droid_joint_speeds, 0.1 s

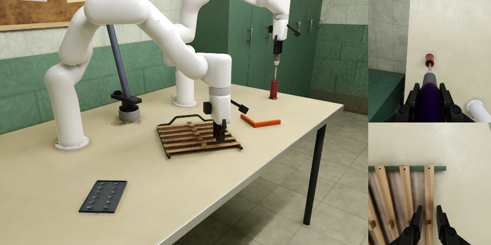R joints 42 31 -7 102 5 47 -23, 528 7 70, 1 0 -100, 82 -57 1, 26. L joints 6 11 -62 102 10 73 -49, 375 727 276, 0 0 -100, 17 -99 0, 36. Camera 1127 -812 512, -64 68 -37, 73 68 -2

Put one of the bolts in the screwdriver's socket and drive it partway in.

[-0.11, -0.30, -0.09, 0.40, -0.07, 0.05, -0.06, 0.90, -0.03, 0.02, 0.02, -0.05, 0.01, 0.05, 0.00, 1.00]
